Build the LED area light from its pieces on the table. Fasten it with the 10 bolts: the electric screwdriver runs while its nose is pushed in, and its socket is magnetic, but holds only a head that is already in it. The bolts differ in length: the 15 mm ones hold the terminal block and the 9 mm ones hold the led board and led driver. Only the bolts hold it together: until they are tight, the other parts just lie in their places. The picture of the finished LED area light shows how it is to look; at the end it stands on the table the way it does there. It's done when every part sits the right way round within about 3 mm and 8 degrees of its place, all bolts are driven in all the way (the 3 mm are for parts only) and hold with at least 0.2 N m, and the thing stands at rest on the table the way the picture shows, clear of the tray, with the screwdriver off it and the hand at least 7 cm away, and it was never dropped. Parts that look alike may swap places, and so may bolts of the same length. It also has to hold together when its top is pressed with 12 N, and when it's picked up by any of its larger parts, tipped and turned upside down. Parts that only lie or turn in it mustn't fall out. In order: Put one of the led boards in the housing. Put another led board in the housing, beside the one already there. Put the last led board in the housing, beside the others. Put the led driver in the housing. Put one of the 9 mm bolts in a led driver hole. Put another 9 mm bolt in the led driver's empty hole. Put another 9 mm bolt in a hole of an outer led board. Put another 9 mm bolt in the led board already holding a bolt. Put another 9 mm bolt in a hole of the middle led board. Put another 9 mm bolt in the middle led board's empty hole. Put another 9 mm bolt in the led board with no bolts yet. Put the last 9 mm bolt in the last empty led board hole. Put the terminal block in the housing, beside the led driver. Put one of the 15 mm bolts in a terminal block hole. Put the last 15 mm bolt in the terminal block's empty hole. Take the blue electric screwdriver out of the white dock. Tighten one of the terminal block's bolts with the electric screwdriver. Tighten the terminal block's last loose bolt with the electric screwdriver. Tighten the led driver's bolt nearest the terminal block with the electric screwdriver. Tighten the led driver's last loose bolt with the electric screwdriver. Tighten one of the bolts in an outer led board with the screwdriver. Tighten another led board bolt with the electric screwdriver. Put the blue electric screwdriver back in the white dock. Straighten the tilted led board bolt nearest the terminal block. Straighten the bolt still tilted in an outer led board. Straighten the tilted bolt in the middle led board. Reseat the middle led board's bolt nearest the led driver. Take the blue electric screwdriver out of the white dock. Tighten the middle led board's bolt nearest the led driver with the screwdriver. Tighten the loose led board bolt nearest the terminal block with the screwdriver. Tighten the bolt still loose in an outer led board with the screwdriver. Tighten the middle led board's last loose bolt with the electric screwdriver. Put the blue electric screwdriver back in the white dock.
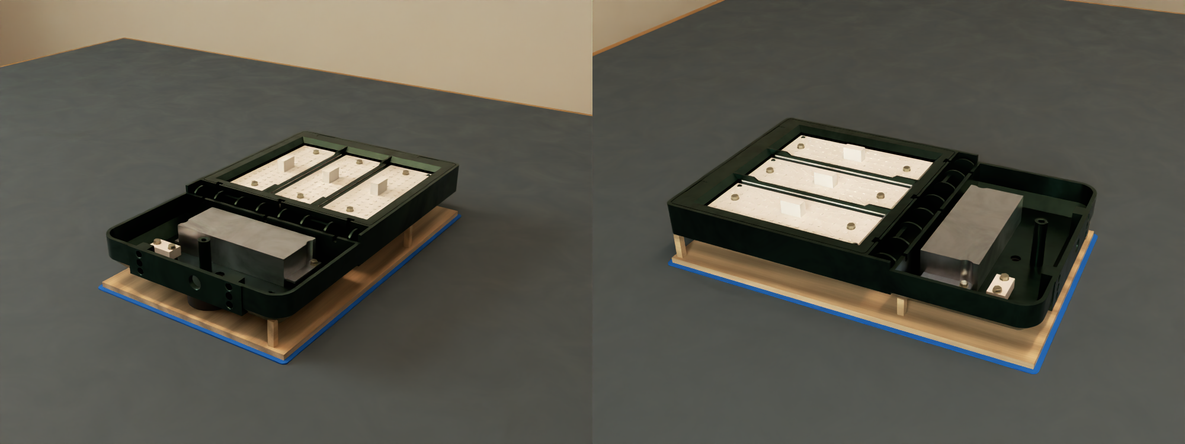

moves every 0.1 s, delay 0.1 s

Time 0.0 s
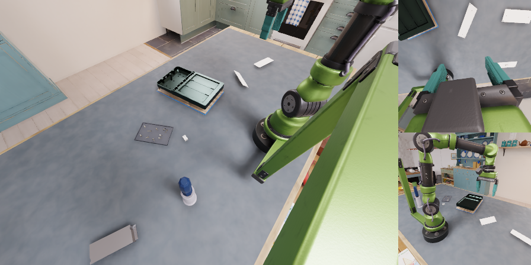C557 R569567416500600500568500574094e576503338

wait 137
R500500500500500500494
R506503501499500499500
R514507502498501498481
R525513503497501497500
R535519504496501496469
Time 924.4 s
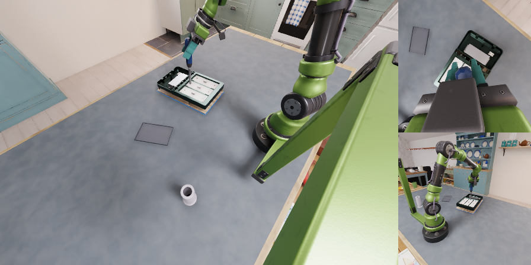C557 R483583409445583494485497599031e563508358

R500503500
hold
hold
hold
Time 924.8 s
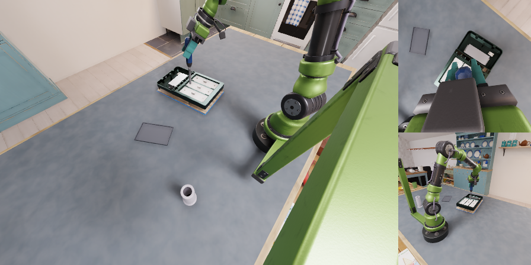C557 R483583409445583494485497599031e563508358

hold
R500502500
R500501500
R500500500
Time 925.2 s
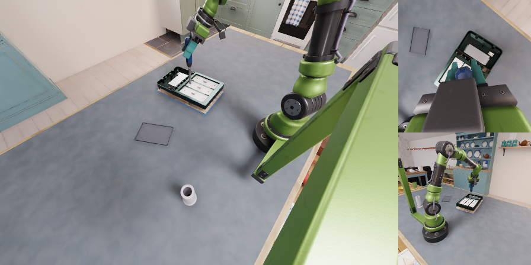C557 R483583409445583494485497599031e563508358

R500499500
R500498500
R500497500
R500495500
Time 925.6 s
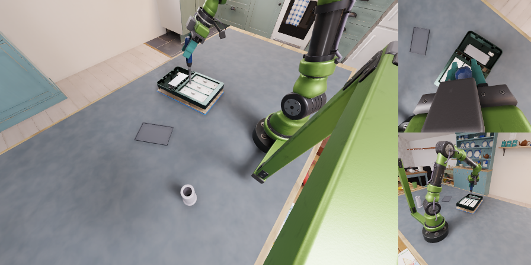C557 R483582409445583494485497599031e563508358

R501495501
R501495501
R501496500
R500496500
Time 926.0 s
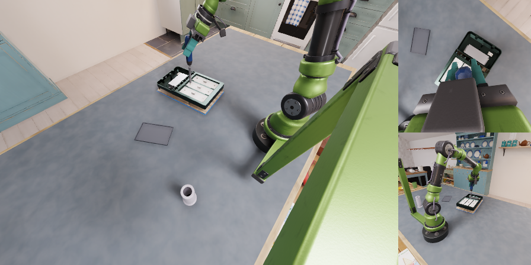C557 R484581410445583494485497599031e563508357

hold
hold
hold
hold
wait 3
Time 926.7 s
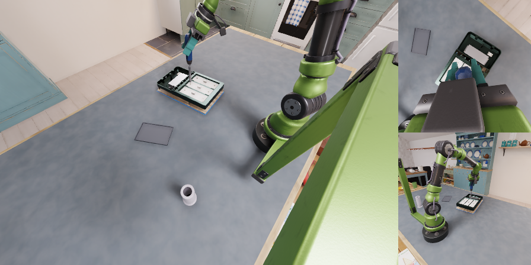C557 R484580410445583494485497599031e564507357

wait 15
R500501499
R500503499
R499503499
R500502500
R500501500
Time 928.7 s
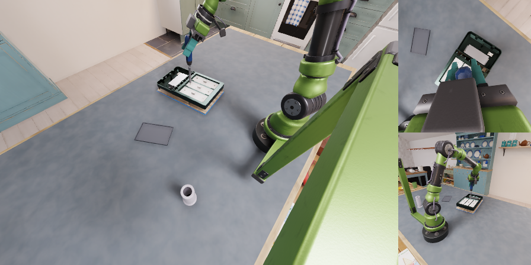C557 R483581409445583494485497599031e563508357

R500501501
R500500500
R500499499
hold
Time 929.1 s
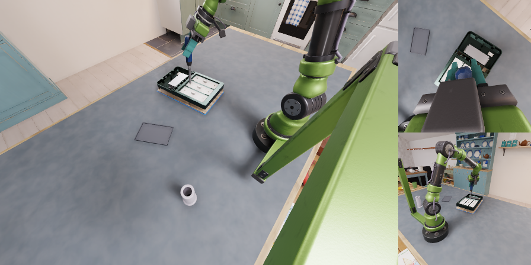C557 R483582409445583494485497599031e563508358

hold
hold
R501499501
hold
R500500501
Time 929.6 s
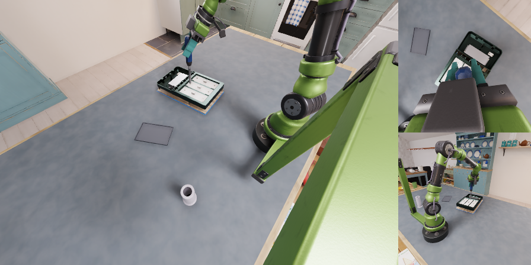C557 R483581409445583494485497599031e563508357

R499500500
R499500499
R499499499
hold
